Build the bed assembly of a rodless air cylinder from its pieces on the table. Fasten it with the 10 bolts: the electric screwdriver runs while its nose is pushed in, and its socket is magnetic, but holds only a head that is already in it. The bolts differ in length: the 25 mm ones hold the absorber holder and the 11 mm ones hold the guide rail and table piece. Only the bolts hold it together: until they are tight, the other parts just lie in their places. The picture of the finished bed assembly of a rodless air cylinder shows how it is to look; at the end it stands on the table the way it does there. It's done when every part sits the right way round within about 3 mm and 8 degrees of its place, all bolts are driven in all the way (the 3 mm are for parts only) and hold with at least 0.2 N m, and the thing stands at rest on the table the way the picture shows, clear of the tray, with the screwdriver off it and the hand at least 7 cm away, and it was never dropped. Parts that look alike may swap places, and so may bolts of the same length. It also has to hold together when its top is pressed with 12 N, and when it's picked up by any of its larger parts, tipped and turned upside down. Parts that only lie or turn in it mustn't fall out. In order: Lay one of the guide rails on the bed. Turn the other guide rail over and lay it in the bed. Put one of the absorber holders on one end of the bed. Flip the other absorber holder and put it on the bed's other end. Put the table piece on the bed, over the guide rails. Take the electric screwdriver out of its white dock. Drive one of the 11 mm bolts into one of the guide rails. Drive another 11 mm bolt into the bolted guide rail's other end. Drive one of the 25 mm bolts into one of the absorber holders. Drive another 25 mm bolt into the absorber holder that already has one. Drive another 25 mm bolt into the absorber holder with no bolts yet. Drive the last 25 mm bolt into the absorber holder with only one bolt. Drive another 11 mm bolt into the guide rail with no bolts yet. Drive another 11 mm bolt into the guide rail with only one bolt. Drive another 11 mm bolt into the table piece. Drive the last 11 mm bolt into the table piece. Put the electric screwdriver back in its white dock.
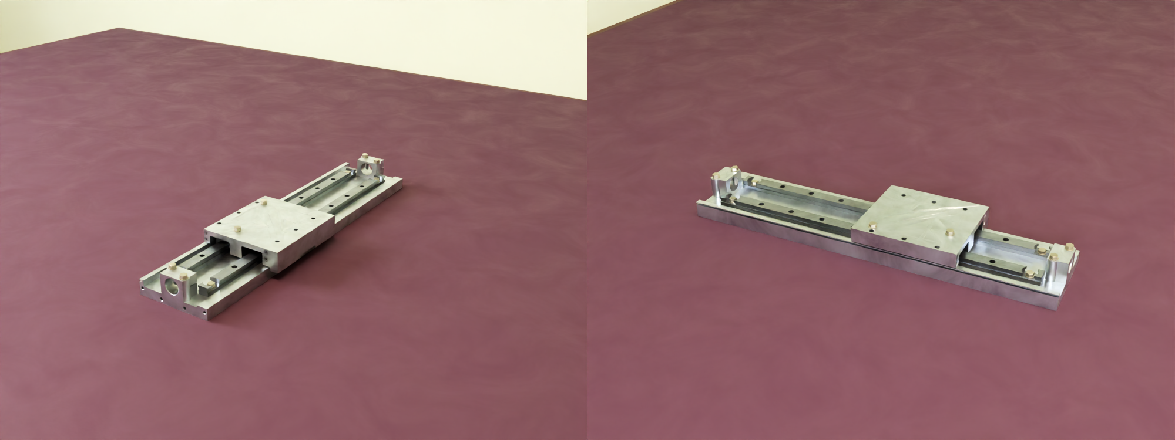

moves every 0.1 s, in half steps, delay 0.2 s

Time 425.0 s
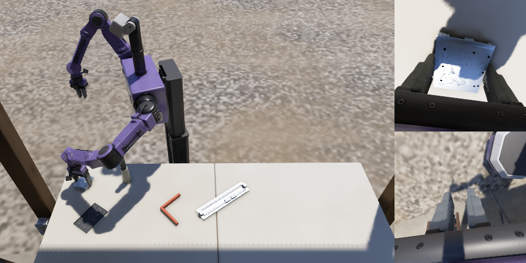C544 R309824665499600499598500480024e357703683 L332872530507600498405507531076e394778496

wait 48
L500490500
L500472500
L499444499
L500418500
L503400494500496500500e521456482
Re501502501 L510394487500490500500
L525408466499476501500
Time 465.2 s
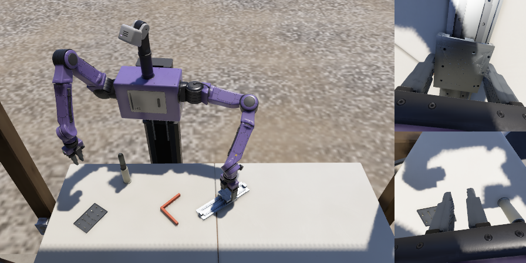C544 R337824528501600499559501580024e342703580 L533866505501600500558499418076e559768573

L499508501
L499506501
L499504501
L499504501
L500504500
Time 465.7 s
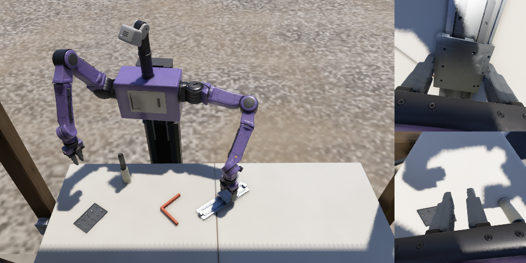C544 R337824528500600499559501580024e342703580 L532868505500600499558500418076e558769572

L500504500
L500504500
hold
L500502500
hold
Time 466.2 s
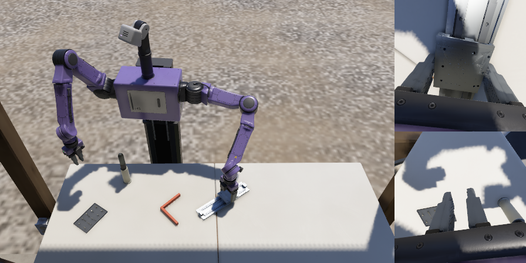C544 R337824528501600499559501580024e342703580 L532869505500600499558499418076e558769571

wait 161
L500502500501500501514
L500502500501500501509
hold
hold
hold
L499494501
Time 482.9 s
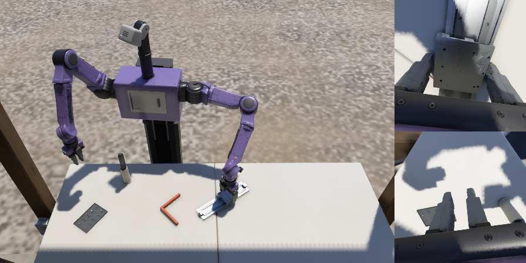C544 R337824528501600499559501580024e342703580 L532870505499600500558500418085e558769571

L500488500
L500482500
L500476500
L500466500
L493448501
L472424506500504500500
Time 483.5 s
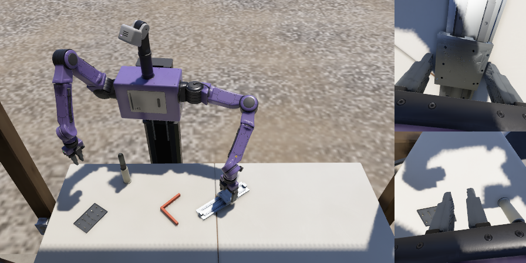C544 R337824528501600499559501580024e342703580 L532867505499600500558500418085e559768573

L445412513501508499471
L412416517500514497500
L390428523500518497500
L374440524500520500500
L370444526501520501500
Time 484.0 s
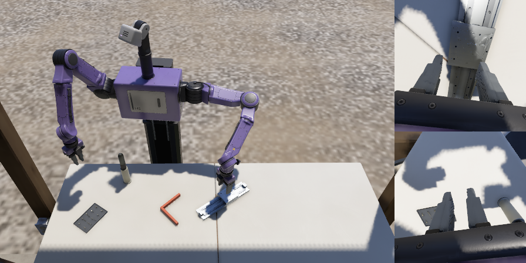C544 R337824528500600499559501580024e342703580 L523852507500600499554499416056e560767576

L370446526501520501500
L371444527500520500500e477486441
L371444527500520500500
L373444529500520500500
L373444529500520500500e457474421
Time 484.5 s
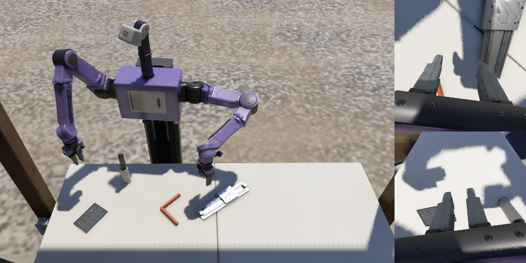C544 R337825528500600499559501580024e342703580 L498841512500600499542499409056e556764566

L373444529501520501500
L373444529501520501500
L371444527501520501500
L371444527500520500500e418460415
L371444527500520500500
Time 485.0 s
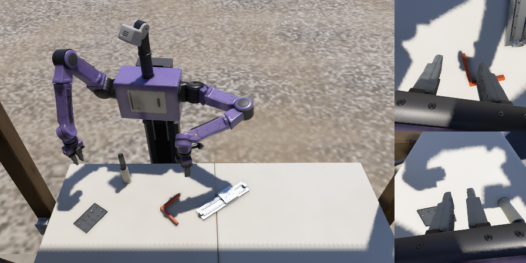C544 R337825528500600499559501580024e342703579 L472829518501600499529499404056e546757550

L371446527500520500500
L371444527501520501500e395456432
L371444527501520501500
L369444527501520501500e385460448
L370446526500520503500
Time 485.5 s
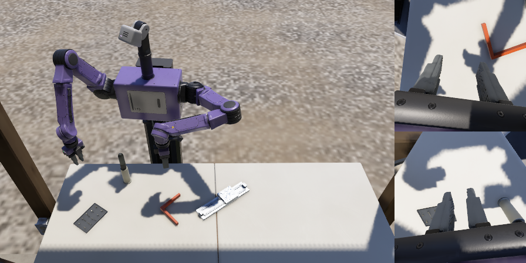C544 R337824528500600499559501580024e342703580 L446818523501600499515499401056e525748535

L370452526499518501500e378468466
L373462526499516501500
L376476526500512500500e378486480
L380490524501510501500
L385502521
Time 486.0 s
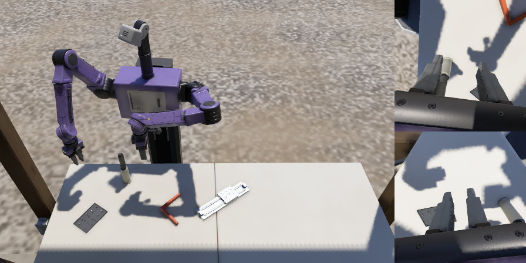C544 R337825528500600499559501580024e342703580 L421809528501600499503499400056e501741528

L390514520500504503500e394510496
L400520519
L415520517
L436516510
L462510504
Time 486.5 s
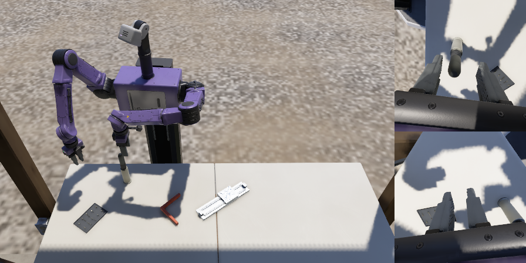C544 R337824528500600499559501580024e342702579 L398810533502600500499500400056e479742527

hold
hold
hold
hold
L500500500
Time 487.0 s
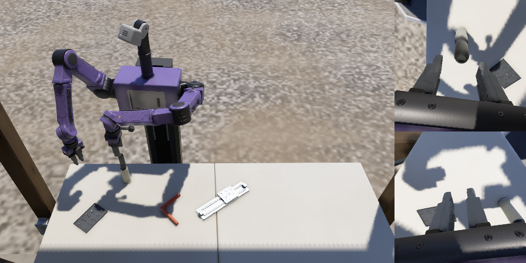C544 R337825528501600499559501580024e342702579 L392811534501600499499499400056e474742528

hold
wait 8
L501508499e501512499
L504530499
L506556497
L504582499e497546489
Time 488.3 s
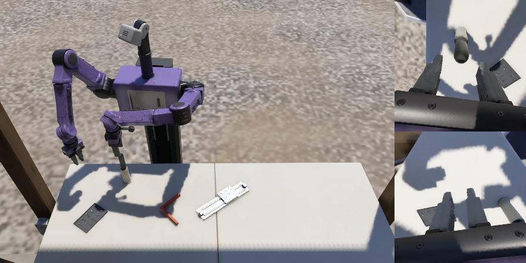C544 R337825528501600499559501580024e342703580 L392812534500600499499499400056e475744527

L501594501
L500592503
L499578501e490544493
L500558500
L500542500
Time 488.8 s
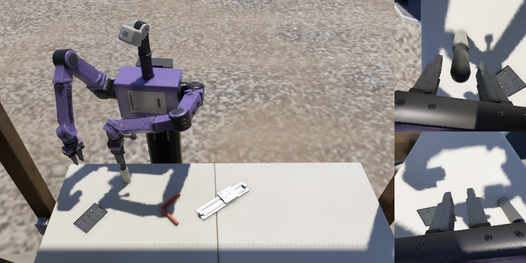C544 R337825528501600499559501580024e342703580 L392828534501600500499500400056e473753526

L501530501
L501522501
L500514500
hold
hold
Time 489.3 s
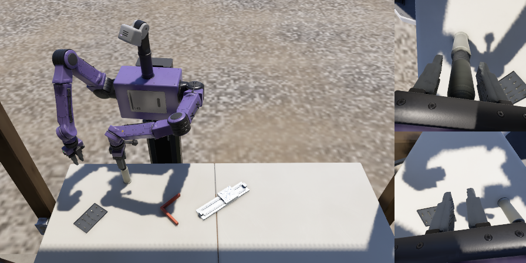C544 R337825528501600499559501580024e342703579 L392836534501600499499499400056e472756525

hold
L500500500500500500460
L500500500500500500460
L500500500500500500460
L501500501500498500471
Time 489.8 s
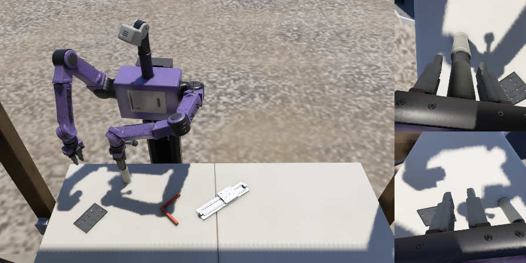C544 R337825528501600499559501580024e342703579 L392836534501600499499499400029e472757525

hold
hold
hold
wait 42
R507500493497502497485 L500492503
R516504479493506490500 L499474501e503492500
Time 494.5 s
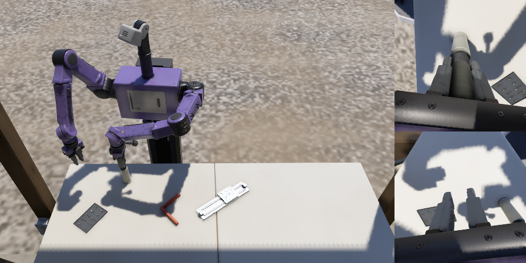C544 R337825528501600499559501580024e342703579 L392836534500600499500499400029e472756525

R531508458489514480500 L499446501
R547512436482522470500 L500416500
R561516416477528460500 L500390500e513442510
R569518402474532452500 L500372500
R573518398474532449500 L501360496500498503500e520434514
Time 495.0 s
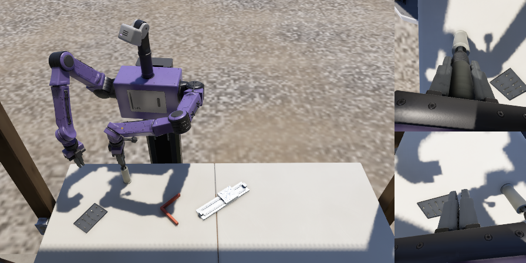C544 R344826520514599490567498574007e335707578 L392826534500600499500499400029e474751526

R571516401476532448500 L501358487504496507500
R561512414480528455500 L508384466511490520500
R545510432486522463500 L517428438521482535500
R530506453490514473500 L525468412530474549500e619566474
L531494395537468557500
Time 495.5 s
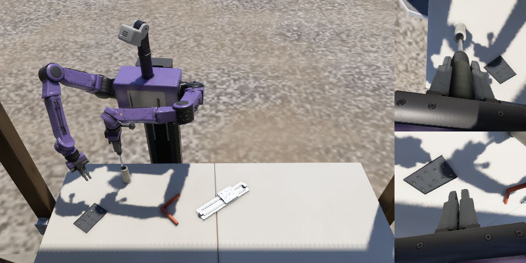C544 R356830501540587471578484560007e320722573 L393801530492600504504504400029e482741527

R508500489 L532504391540468559500
L532506391544468558500
L531504395545470556500e581604504
L531502398545474554500
L527504408541478547500
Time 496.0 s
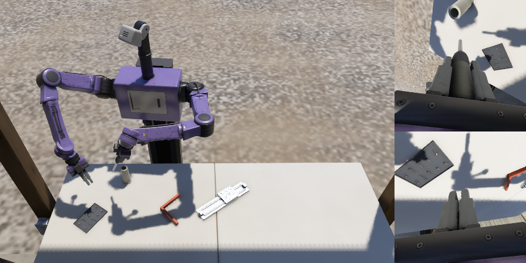C544 R359830498545583467579481558007e316726574 L398801509452584524517536408029e504760524

L524502425534482537500
L515500450523488525500
L508498475
hold
hold
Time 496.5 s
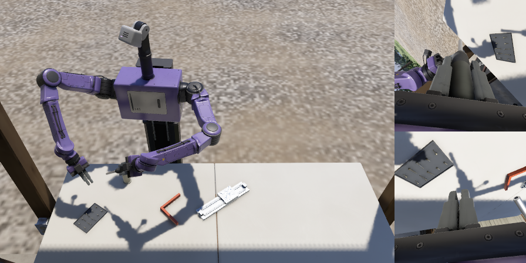C544 R359830498545583467579480558007e316726574 L402801495430563534515559421029e509773526

hold
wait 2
R503500500 L501498501 B500500503
R511500494500498500500 L511498500501498501500 B500500515
R530500484500494500500 L530498496501494501500 B500500533
R557498472500488500500 L559498489501488501500e554506520 B500500551
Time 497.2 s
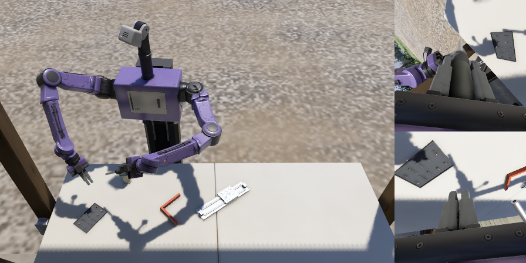C544 R359830498545583468578480559007e317726572 L403801494429562533515559421029e510773527

R578498465501484501500 L581500487500484500500 B500500563
R583498467499482501500 L585498494500482500500 B500500571
R569498479499486501500 L566498501500486500500 B500500572
R542498491 L538496507 B500500567
R510498501 L506496506 B500500556
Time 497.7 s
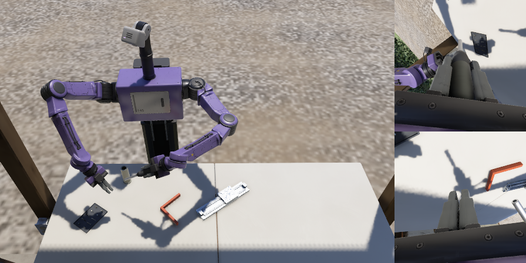C544 R397831482552584482559481579007e338728542 L440801491423562512537560429029e539773553

R475498506499504499500 L476498499500504500500 B500500541
R443500506501510499500 L450498490500510500500 B500500522
R419500507501516499500 L428500485500516500500e446506452
R412500509501518499500 L419498485500518500500
R425500510500516500500 L429498489500514500500
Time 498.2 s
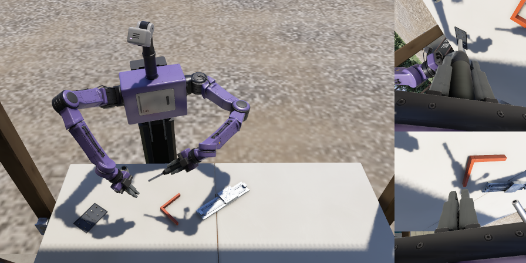C544 R417830479554584489547481586007e345727533 L458801495422562501547560435029e544773564

R452500509 L455498494500510500500
R476500507 L479498499
R493498504500502500500
hold
R499500501
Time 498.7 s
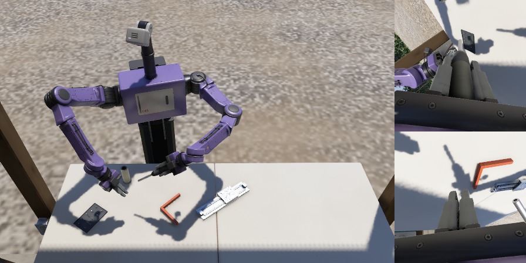C544 R405830481553583485554481582007e339726537 L447801493422562508541560431029e536773558

hold
hold
hold
hold
hold
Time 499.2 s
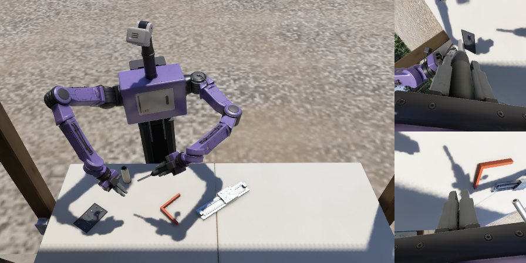C544 R404830481553583485554480582007e339726537 L446801493422562508541560431029e536773558

hold
hold
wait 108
R492506500500500503500 L507500507499500496500
R476520499500498511500 L520500514499500487500
R453544496503494523500 L541502530497500472500
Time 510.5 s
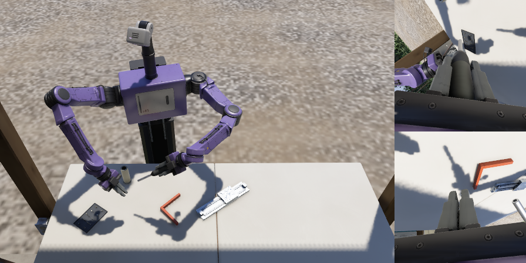C544 R404830481553583485554480582007e339726537 L447801493422562508541560431029e536773558

R429566494504492535500 L564502547496500456500
R409584492506490545500 L584504561494500443500e544434535
R397594490506488551500 L596504571494500435500
R390596489506488551500 L603504575493500431500
R390594489506488548500 L606502575493500428500e533428541
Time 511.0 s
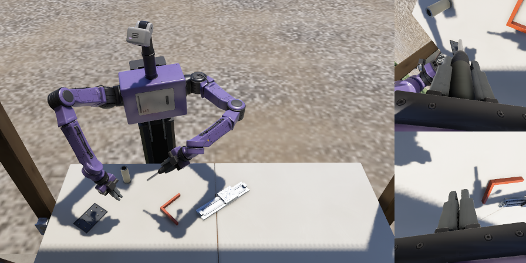C544 R393841480537592489553489584007e348726532 L457802500440580506554546430029e543763564

R392590489506492540500 L605500571494500429500
R398584489504494527500 L601498569494500432500
R411572490503496517500 L588498559497500441500
R426554492 L569496547497502452500e507460524
R449536494 L547496532499500467500
